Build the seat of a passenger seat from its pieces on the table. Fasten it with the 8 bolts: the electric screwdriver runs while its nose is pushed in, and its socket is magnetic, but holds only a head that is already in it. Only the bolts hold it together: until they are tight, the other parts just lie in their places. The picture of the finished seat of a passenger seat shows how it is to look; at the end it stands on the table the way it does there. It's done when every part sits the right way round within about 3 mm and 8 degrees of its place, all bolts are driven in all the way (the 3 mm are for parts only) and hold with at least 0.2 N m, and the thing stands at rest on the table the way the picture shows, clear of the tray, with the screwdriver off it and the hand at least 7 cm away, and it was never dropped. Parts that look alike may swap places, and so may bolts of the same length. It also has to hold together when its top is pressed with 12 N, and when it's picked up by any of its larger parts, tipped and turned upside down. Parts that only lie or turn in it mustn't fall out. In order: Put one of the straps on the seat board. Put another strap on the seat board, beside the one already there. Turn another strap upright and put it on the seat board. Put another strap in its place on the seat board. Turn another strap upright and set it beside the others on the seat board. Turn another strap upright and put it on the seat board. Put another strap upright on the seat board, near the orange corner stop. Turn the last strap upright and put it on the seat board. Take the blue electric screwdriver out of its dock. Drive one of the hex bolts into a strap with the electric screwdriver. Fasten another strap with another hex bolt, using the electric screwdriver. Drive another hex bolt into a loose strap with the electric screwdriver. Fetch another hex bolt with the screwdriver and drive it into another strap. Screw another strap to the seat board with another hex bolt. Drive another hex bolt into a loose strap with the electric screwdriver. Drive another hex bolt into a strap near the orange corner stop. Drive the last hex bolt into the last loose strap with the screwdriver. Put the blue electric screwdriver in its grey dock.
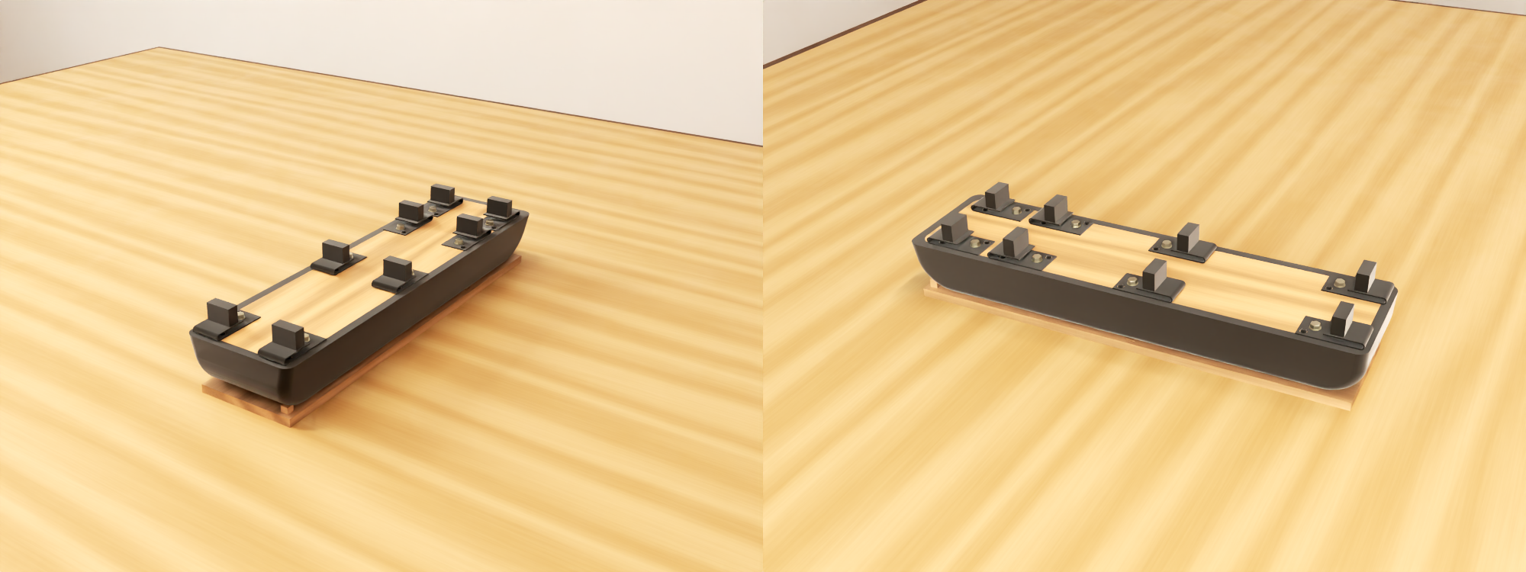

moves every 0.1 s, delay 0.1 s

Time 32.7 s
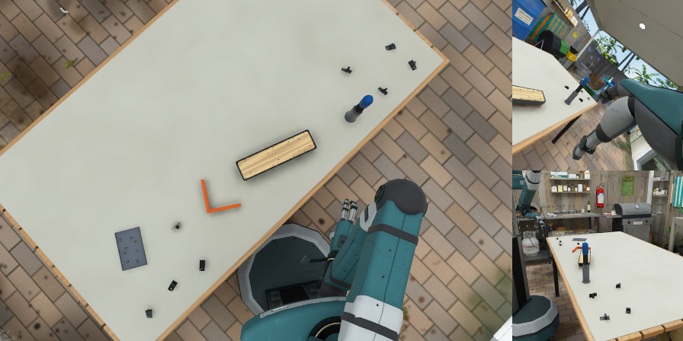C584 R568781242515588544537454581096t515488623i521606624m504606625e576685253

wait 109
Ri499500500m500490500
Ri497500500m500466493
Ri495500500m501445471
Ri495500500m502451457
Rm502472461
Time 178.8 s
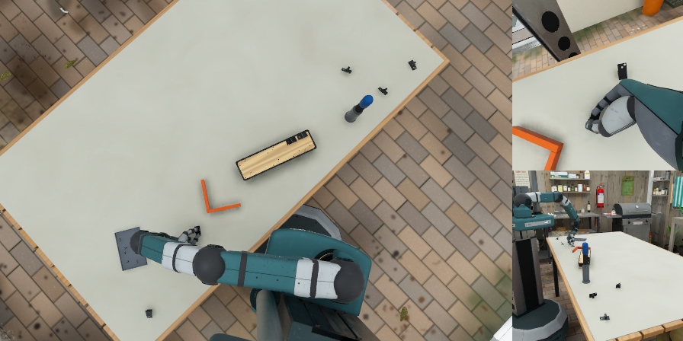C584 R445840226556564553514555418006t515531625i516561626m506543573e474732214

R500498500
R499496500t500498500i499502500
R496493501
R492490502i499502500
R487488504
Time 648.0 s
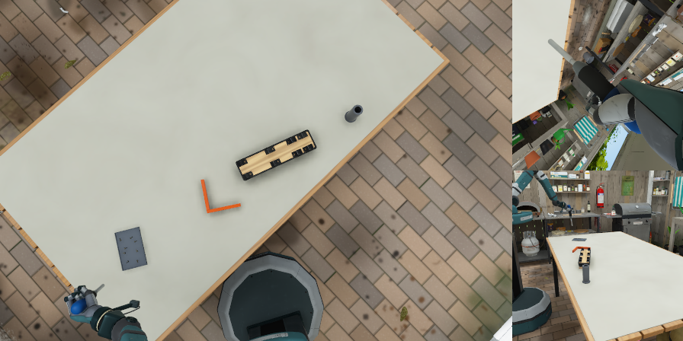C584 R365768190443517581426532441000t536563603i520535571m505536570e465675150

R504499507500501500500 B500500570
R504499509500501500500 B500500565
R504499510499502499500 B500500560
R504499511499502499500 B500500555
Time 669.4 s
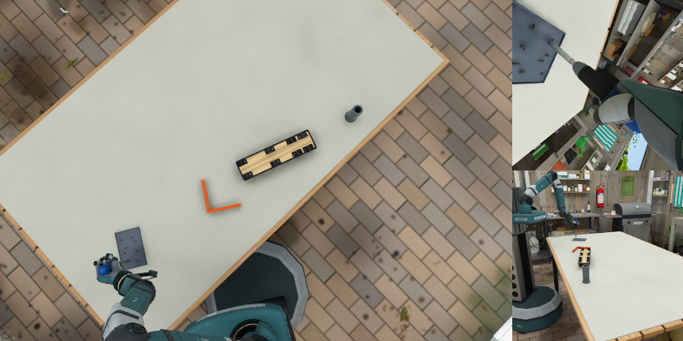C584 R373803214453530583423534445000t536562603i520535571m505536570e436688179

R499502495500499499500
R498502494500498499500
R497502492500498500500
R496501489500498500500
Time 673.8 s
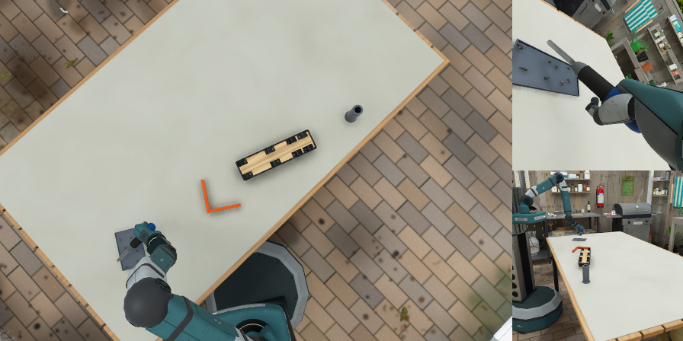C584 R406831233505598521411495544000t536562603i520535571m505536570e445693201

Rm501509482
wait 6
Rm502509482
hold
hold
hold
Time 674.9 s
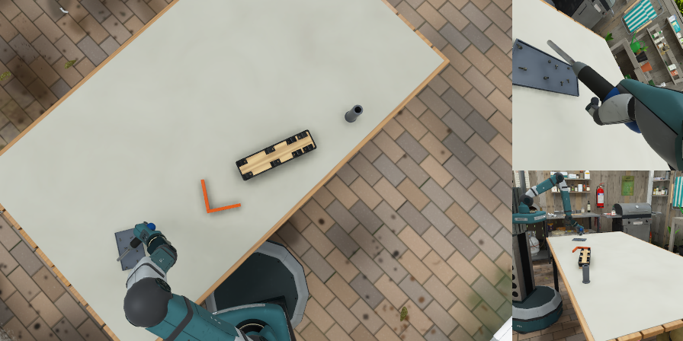C584 R406831233504598521411494544000t536562603i520535571m506535570e444694201

hold
hold
hold
hold
hold
Rm501509482
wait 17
R500500497499500500500
R503502495497500498500
R507506491494501495500
R511510487491501493500
R512513486491501492500
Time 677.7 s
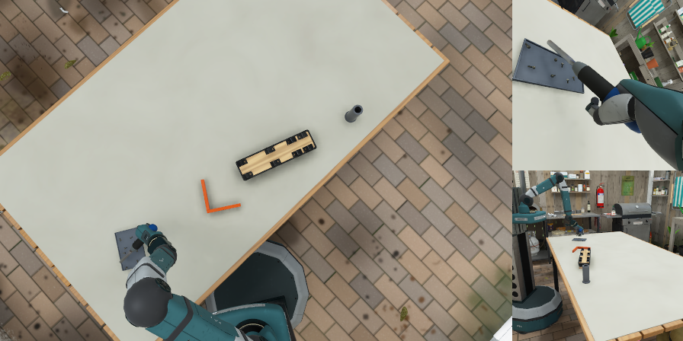C584 R409833230509598515411501545000t536562603i520535571m506535570e444694201

R508514489493501494500
R503512492
R500508494501499502500
R498504496505498506500
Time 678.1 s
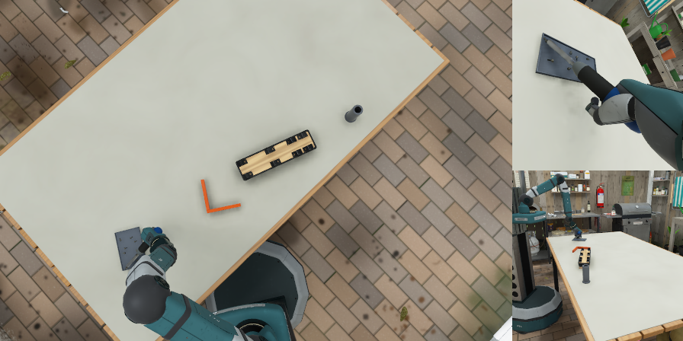C584 R412839226517598508412511546000t536562603i520535571m506535570e443696202

R496501496509497510500
R496500495511496511500
R497500494511496511500
R498501495509498510500
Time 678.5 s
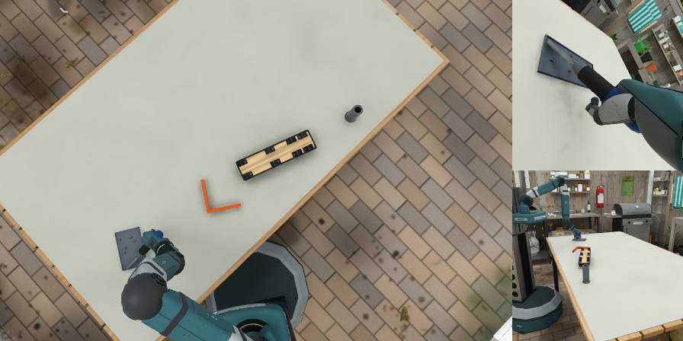C584 R410840226503597522409493542000t536562603i520535571m506535570e441701202

R500502496504500507500
R502504495501501504500
R502504495498502503500i502510486
R502504496497503502500
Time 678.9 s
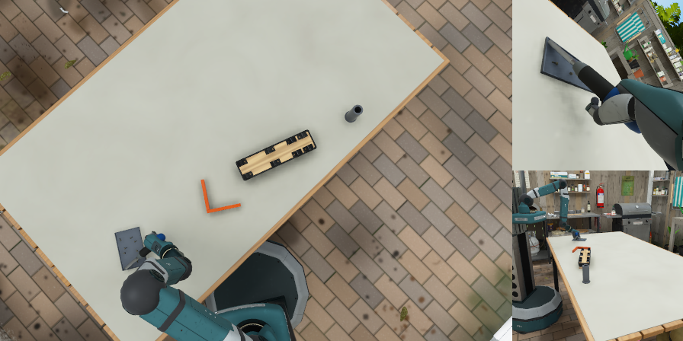C584 R410841224494596527411482542000t536562603i520535571m506535570e438706203

R503505497497503502500m500509483
R503504496497502502500
R502503497498501501500
R500502498500500501500
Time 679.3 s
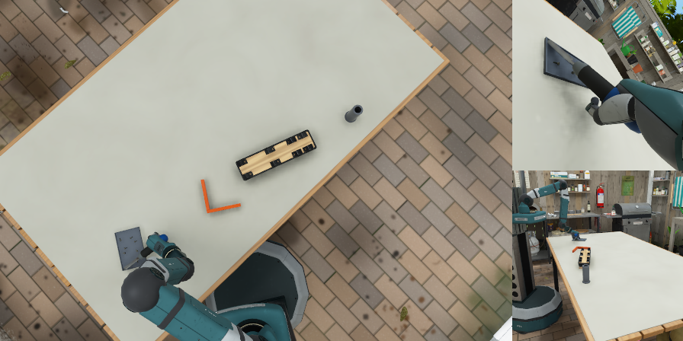C584 R412843223492597524414482547000t536562603i520535571m505535570e437708204

R497501498503498503500
R495501498505497504500
R495501498505497503500
R495501499505497502500m501509483
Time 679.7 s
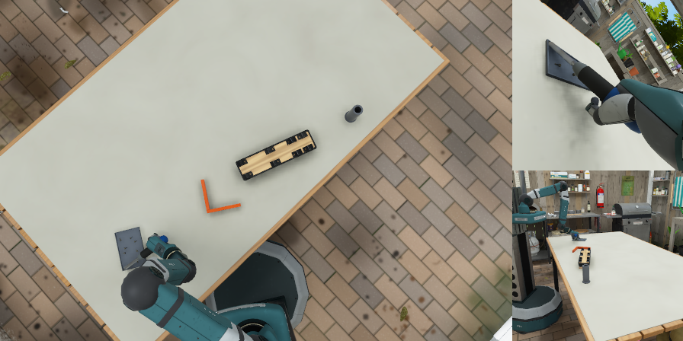C584 R410844222487595527414476545000t536562603i520535571m505535570e436711204

R497502500504497501500
R498502500503498501500
R499502500503498500500
R499502501
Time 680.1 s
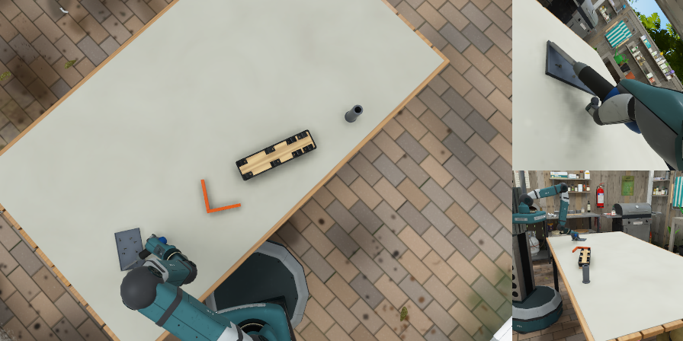C584 R408844222483594531414470542000t536562603i520535571m505535570e434714204

hold
hold
Ri501510486
R503500502501499497500m501509483
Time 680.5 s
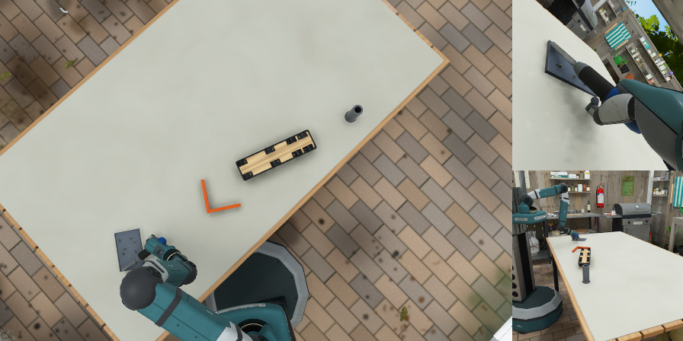C584 R408844221482593531414470542000t536562603i520535571m505535570e434715203

R505499503498500496500
R507499504496501494500
R508498504496502494500
R508497503496501494500
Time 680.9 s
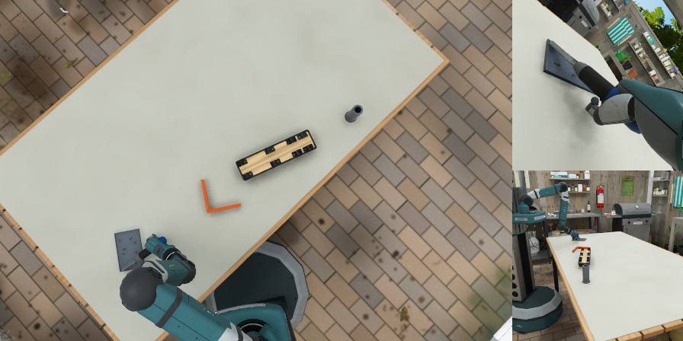C584 R409844222487595527414475545000t536562603i520535571m505535570e435713203

R507497502496501495500
R505495503497501497500
R504492505500500497500
R504488508503499498500
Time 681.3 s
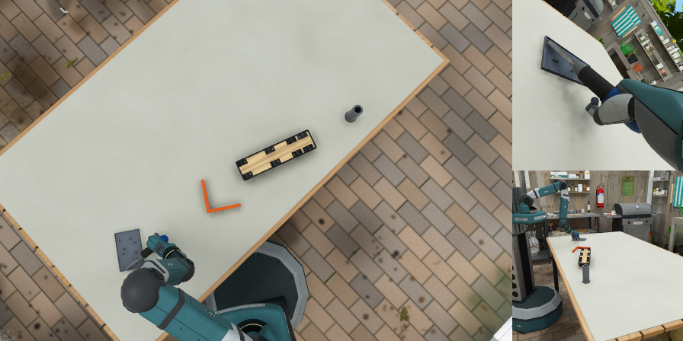C584 R412843223493597523414482548000t536562603i520535571m505535570e437708204

R505485511506498499500
R504484513507497499500
R504486511506498499500
R504490508503499499500
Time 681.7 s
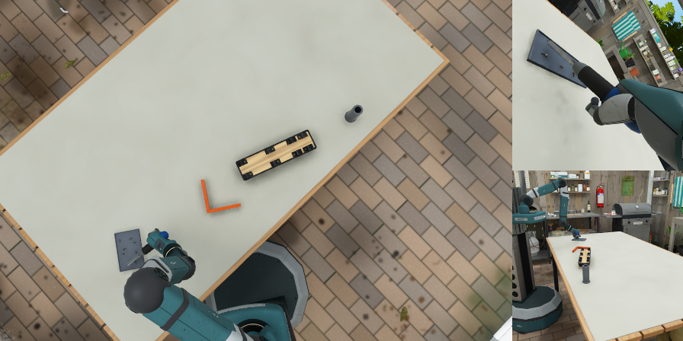C584 R414837228494595531412480543000t536562603i520535571m505535570e441704205

R502495504
R501498501500500500500
hold
Ri502510485
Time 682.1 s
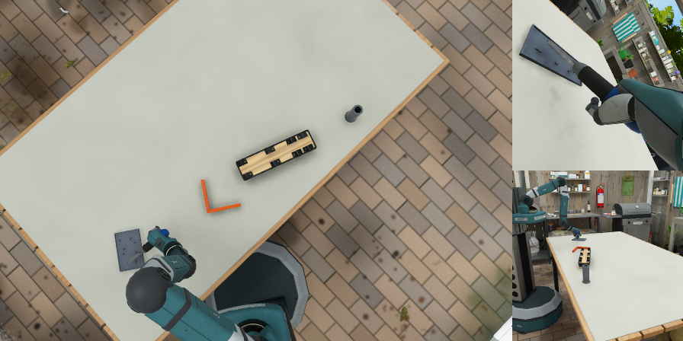C584 R415835230495594533412480542000t536562603i520535571m505535570e442702205

hold
hold
hold
hold
hold
hold
Ri501510485
hold
hold
hold
hold
hold
Rm502509483
hold
hold
Rm501509483
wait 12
Rm500509483
hold
hold
hold
Rm501509483
hold
hold
Ri502509485
hold
hold
hold
hold
hold
hold
hold
hold
hold
hold
Rm502509483
hold
hold
hold
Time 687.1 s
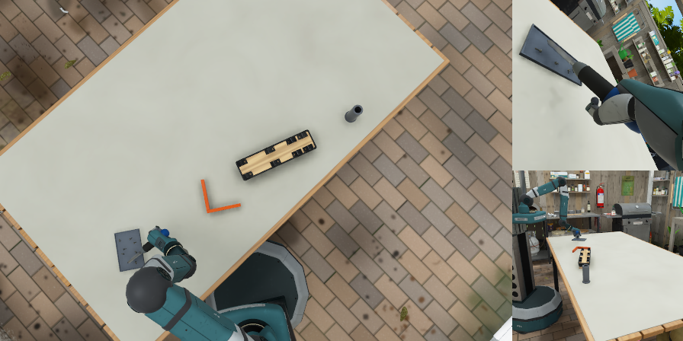C584 R415835230495594533412480542000t536562603i520535571m506535570e443702205

Rm501509483
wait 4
Ri501510485
R500497499m500509483
R502492501
R506483504501501500500
R511473508502501499500
R517467511503502498500
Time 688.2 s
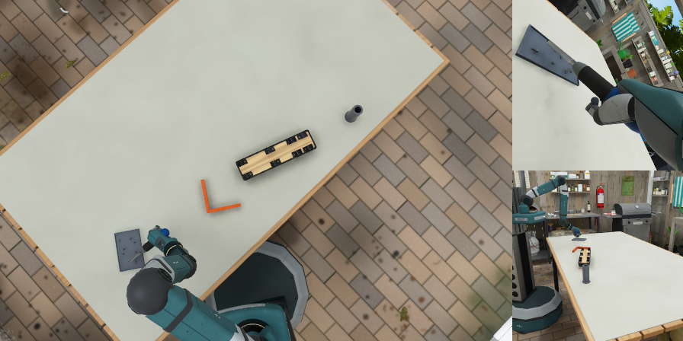C584 R416832231495594534412480543000t536562603i519535571m505535570e444699205

R523467515503503498500
R529471519504504497500
R535477524506505496500
R540481527507505495500m501509483
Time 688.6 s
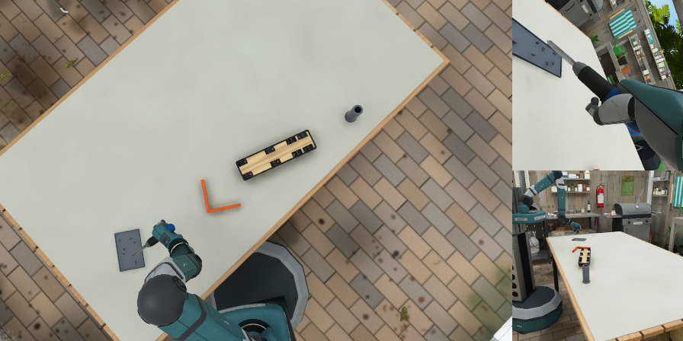C584 R426818237500592540413481545000t536562603i519535571m505535570e455686204

R542483528506505494500
R542484528506506493500
R542484528506506493500
R542485528506506493500
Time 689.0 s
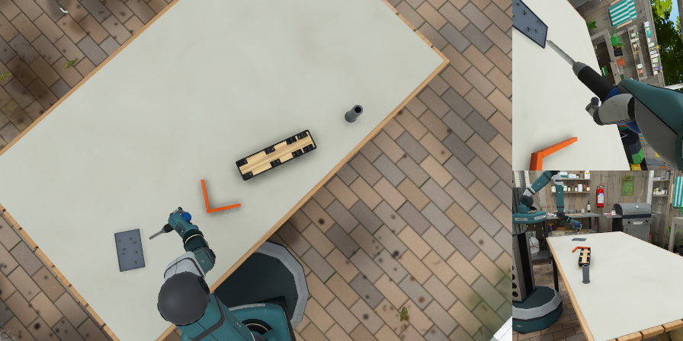C584 R443811249511587548415483550000t536562603i519535571m505535570e467680206

R543485528506506493500
R543486528505506492500
R543486528505505492500
R542486529505505492500
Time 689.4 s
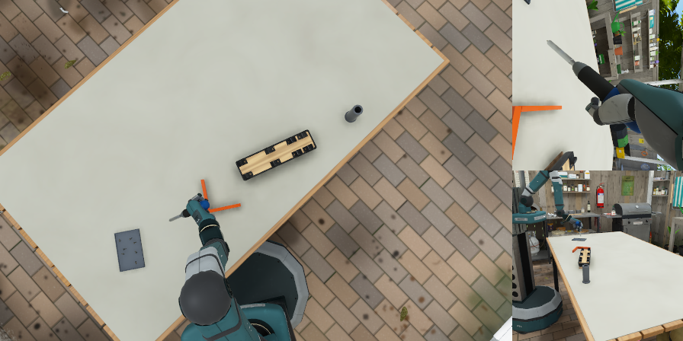C584 R461805261524581554418488556000t536562603i519535571m505535570e478676207

R541485529504505492500
R541485530503505492500
R542485530503504491500
R542486528503504491500
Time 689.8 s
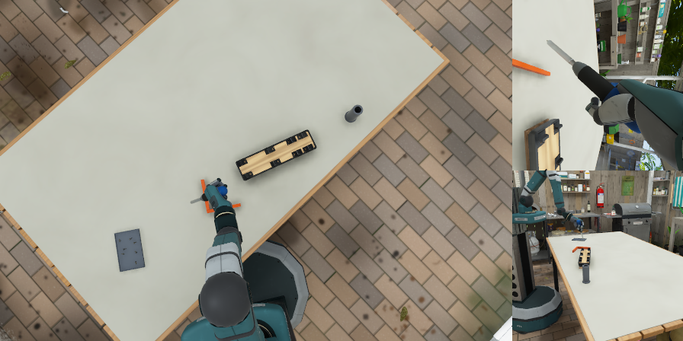C584 R478798273538573557421494561000t536562603i519535571m505535570e488673207

R541485527503504491500
R541484528503503491500m502509483
R541485529503503491500
R542486530502503491500
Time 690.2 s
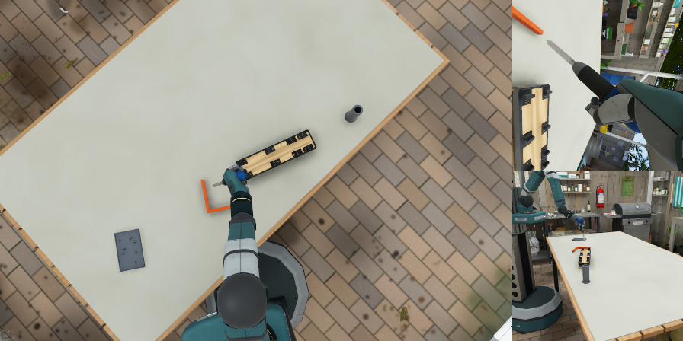C584 R496792285550564558424501565000t536562603i520535571m505535570e496672207

R543485530502503491500
R543485529502503491500m501509483
R542487528501502491500
R541488528500502490500
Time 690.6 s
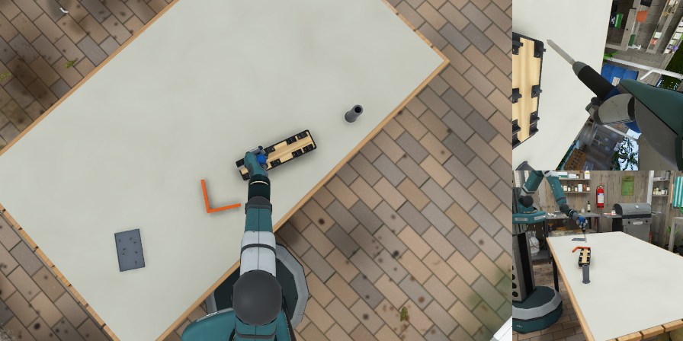C584 R514786298561555557427509568000t536562603i520535571m506535570e502673208

R541486528501501490500
R541485528501501491500
R540486528500501491500m500509483
R540490528500501491500
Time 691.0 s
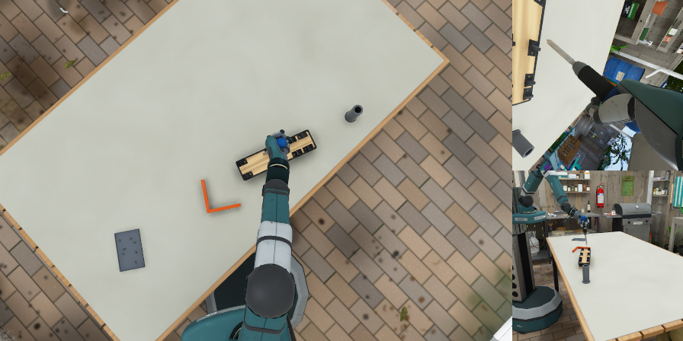C584 R532780310570544557431519570000t536562603i520535571m506535570e508676211

R538496527500501491500
R534504525500500492500
R528515521499500493500
R522523515499500495500
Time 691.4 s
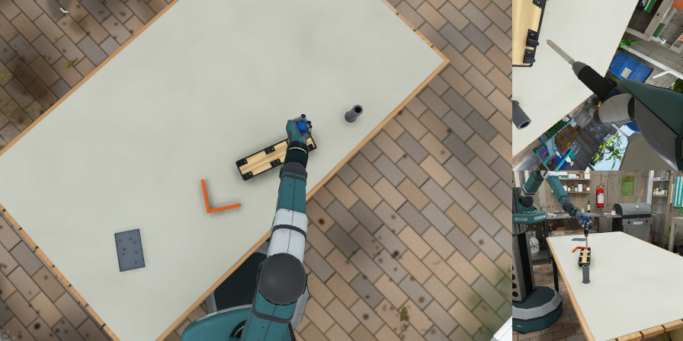C584 R549778322576534556435528571000t536562603i520535571m505535570e514683216

R515525510500500497500
R507522506500500498500
R502515502
R499507500
